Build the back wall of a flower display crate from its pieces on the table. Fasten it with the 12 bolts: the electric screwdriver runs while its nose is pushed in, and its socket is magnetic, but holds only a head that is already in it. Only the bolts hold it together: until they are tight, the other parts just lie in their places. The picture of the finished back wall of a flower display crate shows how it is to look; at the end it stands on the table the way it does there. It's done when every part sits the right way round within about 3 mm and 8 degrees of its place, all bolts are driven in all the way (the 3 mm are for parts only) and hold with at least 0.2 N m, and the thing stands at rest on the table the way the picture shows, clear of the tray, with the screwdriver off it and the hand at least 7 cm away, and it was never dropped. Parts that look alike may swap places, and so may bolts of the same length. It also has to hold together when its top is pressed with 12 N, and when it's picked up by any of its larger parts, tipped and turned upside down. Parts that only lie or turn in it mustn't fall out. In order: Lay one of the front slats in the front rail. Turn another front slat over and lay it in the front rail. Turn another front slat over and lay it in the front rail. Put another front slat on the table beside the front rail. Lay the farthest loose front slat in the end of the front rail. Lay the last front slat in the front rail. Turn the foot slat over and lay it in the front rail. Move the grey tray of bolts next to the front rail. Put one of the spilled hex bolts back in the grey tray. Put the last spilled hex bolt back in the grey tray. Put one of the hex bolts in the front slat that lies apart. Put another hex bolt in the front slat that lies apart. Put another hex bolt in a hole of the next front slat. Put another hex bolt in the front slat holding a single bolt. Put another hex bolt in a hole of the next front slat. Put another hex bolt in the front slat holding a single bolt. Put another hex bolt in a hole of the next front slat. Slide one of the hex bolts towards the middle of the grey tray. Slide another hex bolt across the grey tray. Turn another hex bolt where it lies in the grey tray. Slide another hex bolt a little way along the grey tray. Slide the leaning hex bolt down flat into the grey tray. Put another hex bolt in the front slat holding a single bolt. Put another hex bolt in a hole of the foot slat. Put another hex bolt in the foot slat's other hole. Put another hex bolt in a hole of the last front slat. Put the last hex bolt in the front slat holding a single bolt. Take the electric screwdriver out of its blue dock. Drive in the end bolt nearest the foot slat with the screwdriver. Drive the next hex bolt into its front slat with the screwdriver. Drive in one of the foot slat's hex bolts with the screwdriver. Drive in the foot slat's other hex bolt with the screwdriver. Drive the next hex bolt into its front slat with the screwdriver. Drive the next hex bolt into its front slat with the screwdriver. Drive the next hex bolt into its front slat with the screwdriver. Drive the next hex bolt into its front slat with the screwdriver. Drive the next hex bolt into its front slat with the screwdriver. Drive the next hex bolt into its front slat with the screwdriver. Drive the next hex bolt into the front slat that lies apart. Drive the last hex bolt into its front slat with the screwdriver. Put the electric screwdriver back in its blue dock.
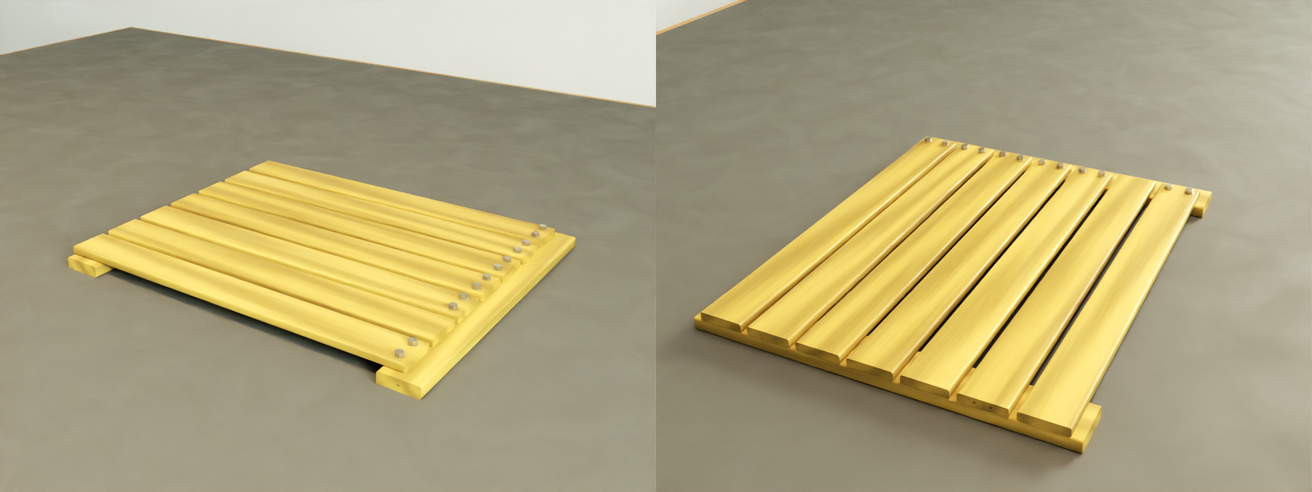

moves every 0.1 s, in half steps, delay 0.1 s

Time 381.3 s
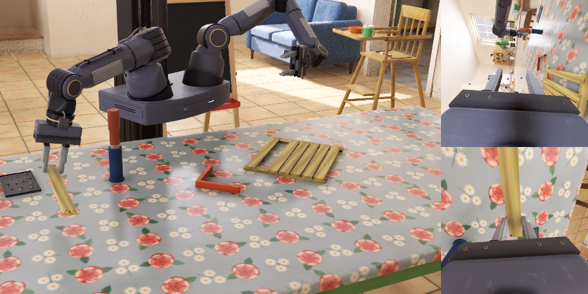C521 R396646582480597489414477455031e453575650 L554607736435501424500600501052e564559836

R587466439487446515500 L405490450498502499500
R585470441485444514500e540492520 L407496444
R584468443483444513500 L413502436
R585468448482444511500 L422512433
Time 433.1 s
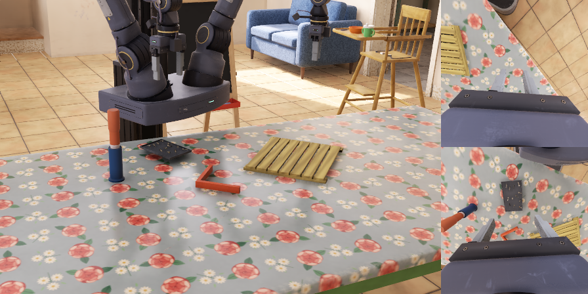C521 R464607682500600499567501574087e399519715 L593609776500600500535500594037e529519809

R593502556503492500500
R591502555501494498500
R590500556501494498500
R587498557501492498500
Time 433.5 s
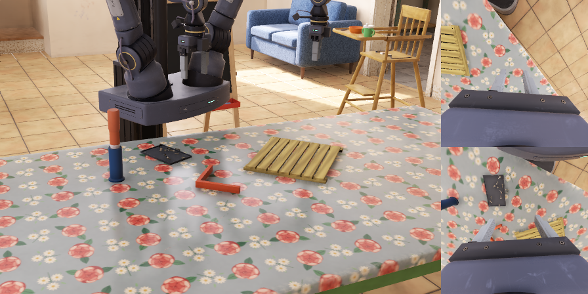C521 R483608693500600500563500578087e413517705 L593609776500600500535500594037e529519809

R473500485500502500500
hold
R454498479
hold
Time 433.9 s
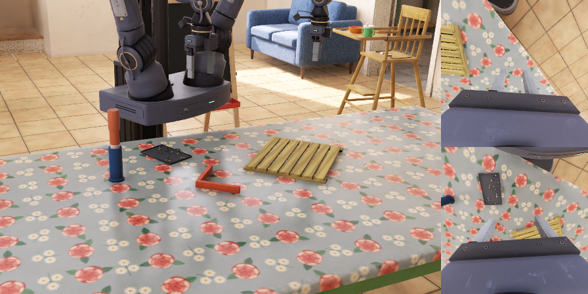C521 R485608694500600500563500577087e414517705 L593609776500600500536500593037e529519809

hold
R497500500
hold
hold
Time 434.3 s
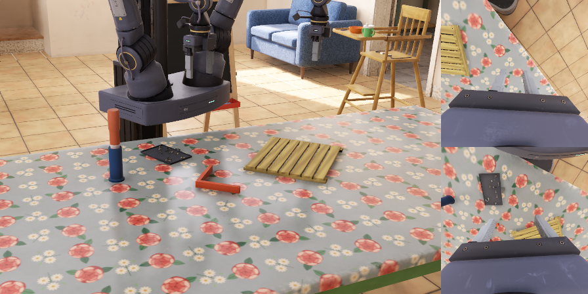C521 R485608694500600500563500578087e414517705 L593609776500600500535500594037e529519809

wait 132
R497500500500500500523
R494504498
R488512493
R479526485498502499500
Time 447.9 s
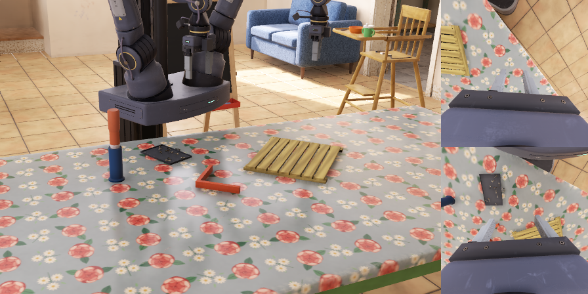C521 R484609694499600500563500578087e414517705 L593609776500600500535500594037e529519809

R472538477
R466552472500504500500
R461564469
R459576468501504498500
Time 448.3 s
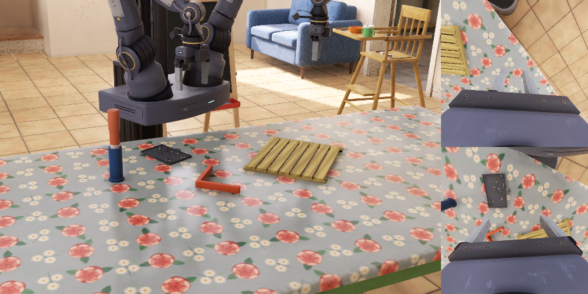C521 R478618689500600500565501576110e414517704 L593609776500600500535500594037e529519809

R460578470
R462582474498504499500
R462586474
R466584475500504500500
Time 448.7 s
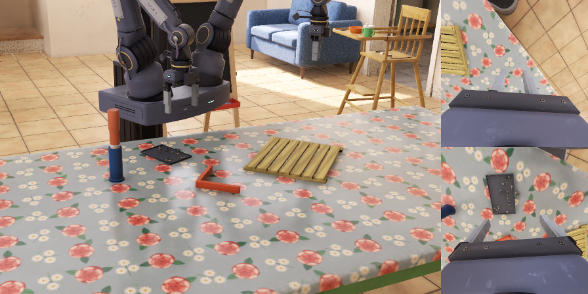C521 R470635683500600500566500575110e420518700 L593609776500600500535500594037e529519809

R469582478500504500500
R474574481
R478560486
R484542488
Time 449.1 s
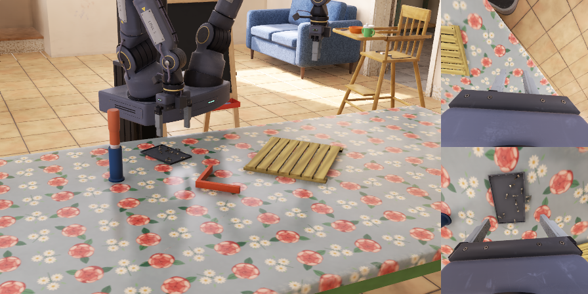C521 R465652678500600500568500574110e431522689 L593609776500600500535500594037e529519809

R487530491500502500500
R494514495
hold
hold
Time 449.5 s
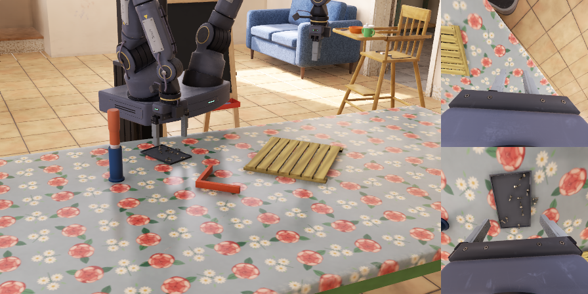C521 R463658676500600500568500573110e436525683 L593609776500600500535500594037e529519809

hold
hold
R498500499
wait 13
R499500502
R496508502
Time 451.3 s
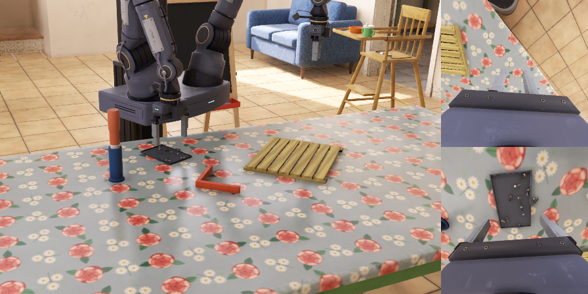C521 R463658676500600500568500573110e436525683 L593609776500600500535500594037e529519809

R496520502
R497536500
R498544499498500499500
R498544499
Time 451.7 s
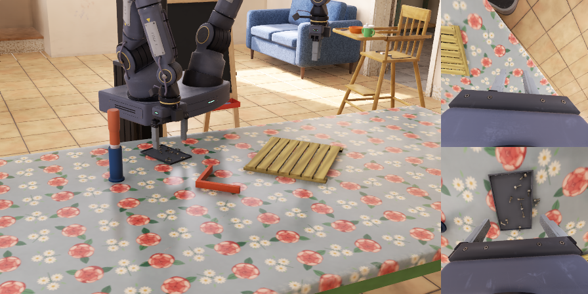C521 R462662676500600500568500573110e441528681 L593609776500600500535500594037e529519809

R499538502
R499528502
R496518502
R498510503
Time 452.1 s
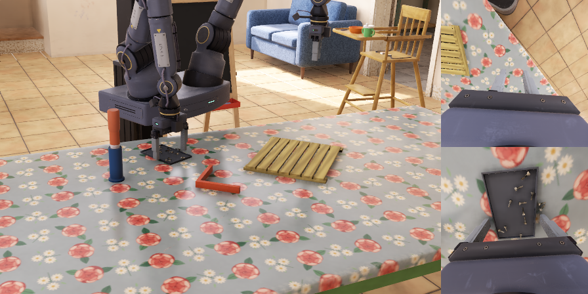C521 R462670676500600500568500573110e453533677 L593609776500600500535500594037e529519809

R499506502
R499504502
hold
hold
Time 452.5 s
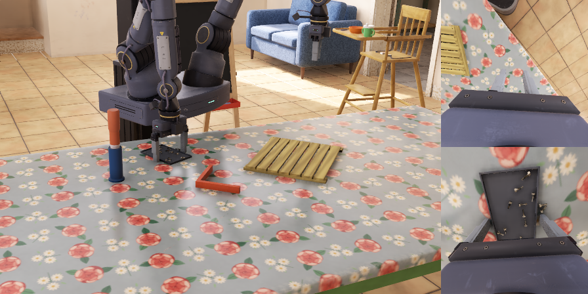C521 R462672676501600500568500573109e456535677 L593609776500600500535500594037e529519809

hold
hold
hold
hold
R497500500
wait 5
R498500499500500500470
hold
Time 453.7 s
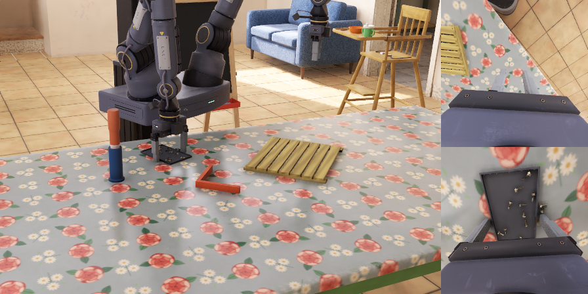C521 R462672676501600500569500573110e456535677 L593609776500600500535500594037e529519809

hold
hold
hold
hold
hold
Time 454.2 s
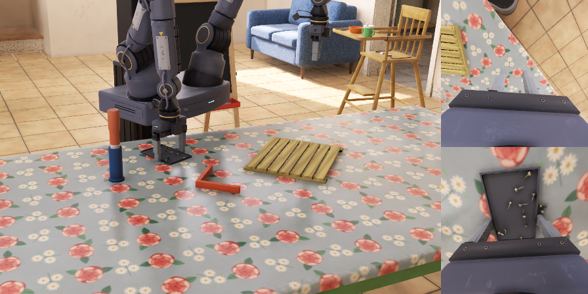C521 R462672676501600500569500573096e455535677 L593609776500600500535500594037e529519809

R499498502
R500492500
R498484499
R497474500
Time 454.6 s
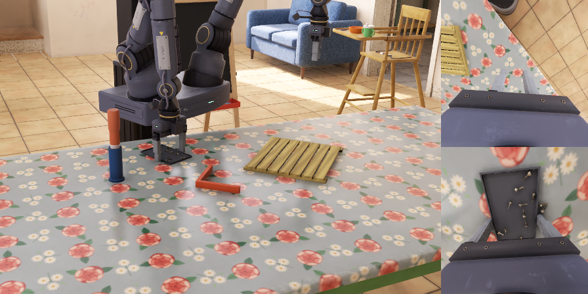C521 R462672676501600500569500573096e456535677 L593609776500600500535500594037e529519809

R498460503
R500458503
R499464502
R498472503
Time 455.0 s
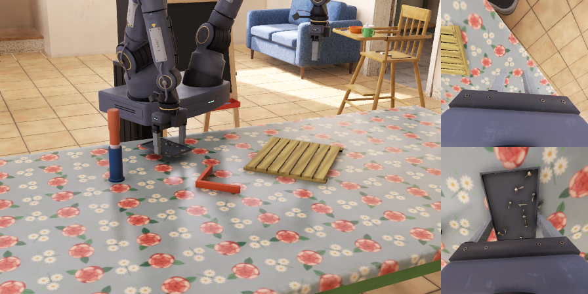C521 R462665676501600500568500573096e446530679 L593609776500600500535500594037e529519809

R496480505
R498484503
hold
hold
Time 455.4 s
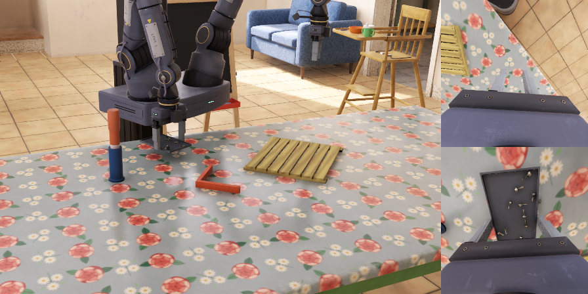C521 R462662676501600500568500573096e441527681 L593609776500600500535500594037e529519809

hold
R499496502500500503500
hold
R498494503
hold
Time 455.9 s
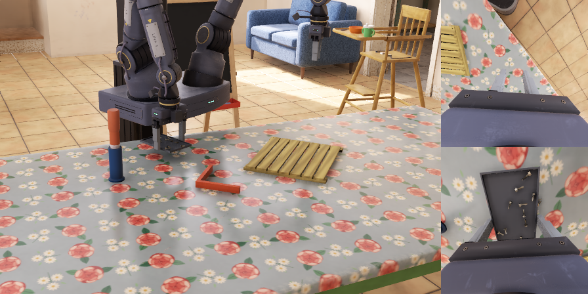C521 R462662676500600500568500573096e441527681 L593609776500600500535500594037e529519809

hold
hold
hold
hold
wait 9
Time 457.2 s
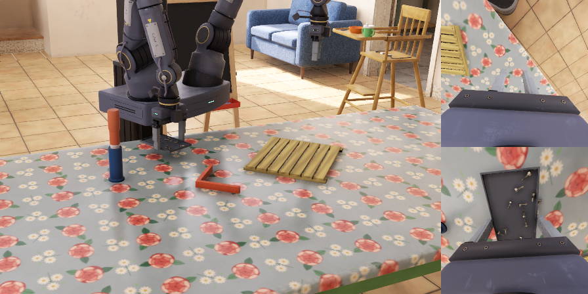C521 R462662676500600500569500573096e441527682 L593609776500600500535500594037e529519809

hold
hold
hold
hold
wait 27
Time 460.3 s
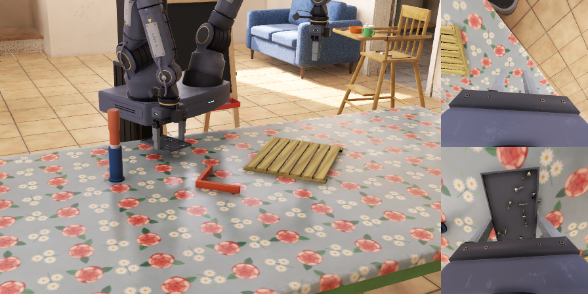C521 R462662676500600500568500573096e441527682 L593609776500600500535500594037e529519809

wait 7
R504496505500498500500
R508496509500496500500
R517498515502492501500
R523498519502490501500
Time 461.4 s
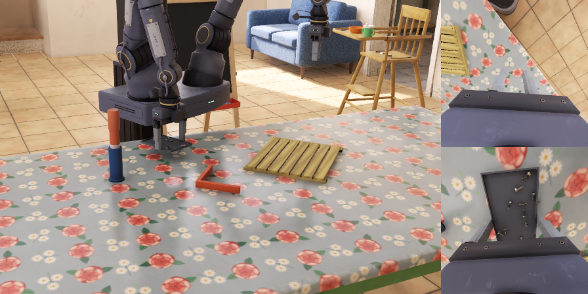C521 R463662676500600499568500574096e442527682 L593609776500600500535500594037e529519809

R531500525500486500500
R536500532500482500500
R544500538502480501500
R550500539502478501500
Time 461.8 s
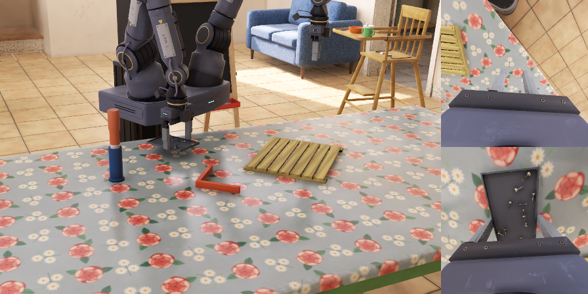C521 R469663681500600500560500580096e449528683 L593609776500600500535500594037e529519809

R556500541500474500500
R560500544501472498500
R557500547503474500500
R555500547502474501500e543514512
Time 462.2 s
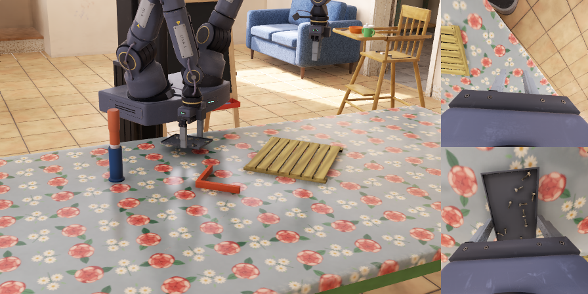C521 R481664689500600500544500590096e459530686 L593609776500600500535500594037e529519809

R559502548500472500500e547516514
R561502549500472500500
R557500551500472500500
R554496552500472500500
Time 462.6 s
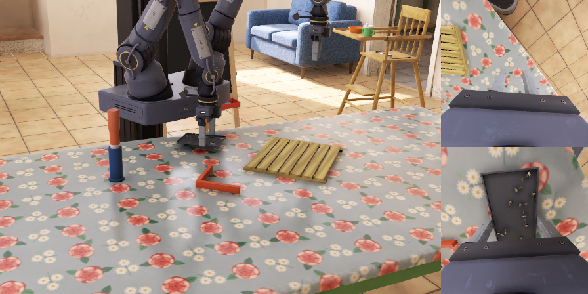C521 R493666699500600500526500597096e470533690 L593609776500600500535500594037e529519809

R550494554502470501500
R549494558502470501500
R545496560500470500500e533518519
R545498563501470498500
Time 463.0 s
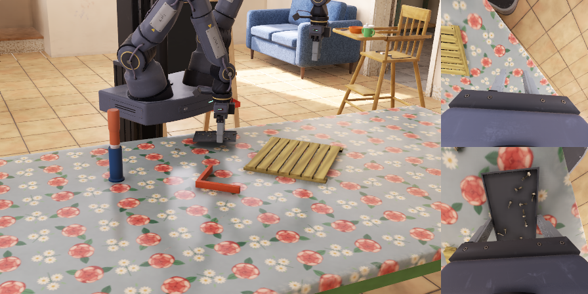C521 R505666710499600500504500600096e477535694 L593609776500600500535500594037e529519809

R548498563500468500500
R552498561500468500500
R556496559500468500500
R555496557500470500500
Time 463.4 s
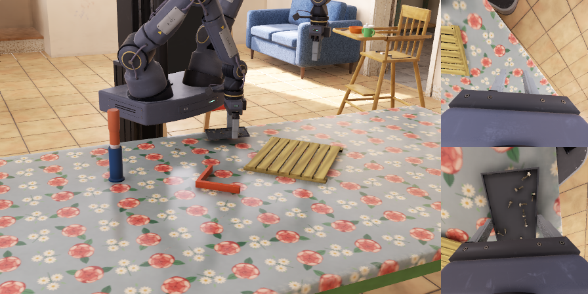C521 R515667723500600500481500598096e485540699 L593609776500600500535500594037e529519809

R551494555500470500500
R550492557502470501500
R554490555500468500500
R556490549500468500500
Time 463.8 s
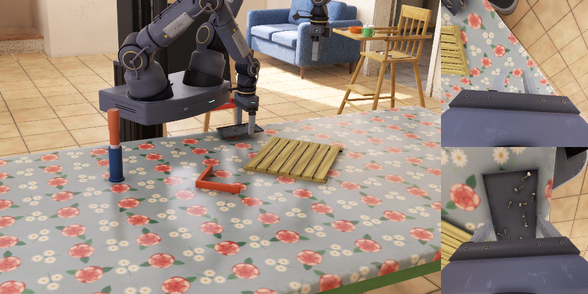C521 R527667735499600500460499592096e492545703 L593609776500600500535500594037e529519809

R559494545501470498500
R562496543501468498500e532546514
R559496538500466500500
R557494534500466500500
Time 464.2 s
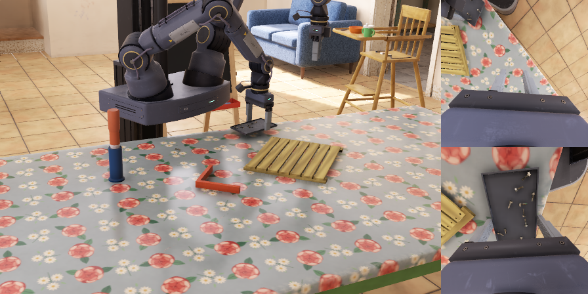C521 R540667745500600501439499579096e499553707 L593609776500600500535500594037e529519809

R556492531500462500500
R554494525500460500500
R555494520500458500500
R554496515500460500500
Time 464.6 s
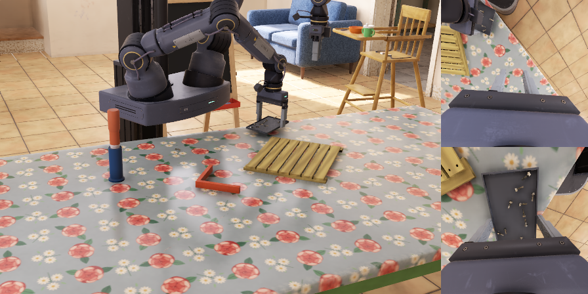C521 R552667752499600501420499560096e504562710 L593609776500600500535500594037e529519809

R549498511498462499500
R541498508500464497500
R534498505500468497500
R526498502500476500500
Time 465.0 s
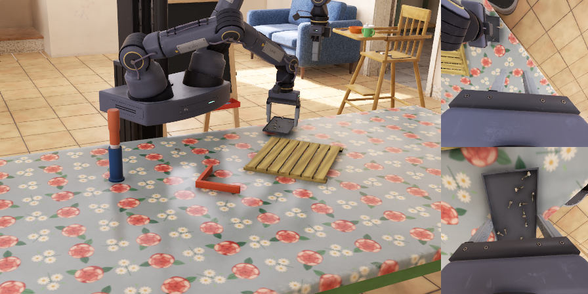C521 R563668754499600501406499534096e508570713 L593609776500600500535500594037e529519809

R520502500500482500500
R513502499498486499500
R506500499498492499500
R502498501
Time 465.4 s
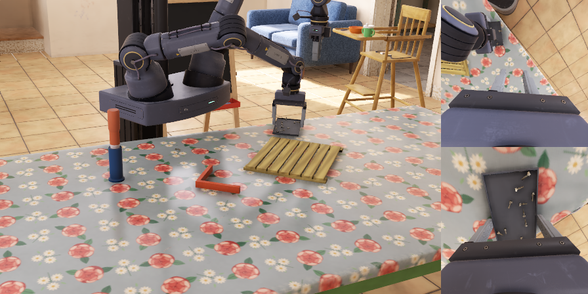C521 R568669755499600501402499520096e510575715 L593609776500600500535500594037e529519809

R500498500
hold
hold
hold
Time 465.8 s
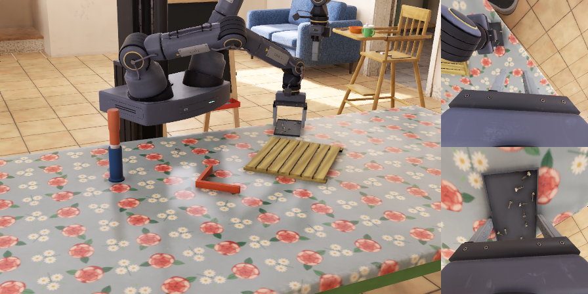C521 R569670755499600500402500519096e510576716 L593609776500600500535500594037e529519809

R496496499
hold
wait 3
R498498499
R497500500
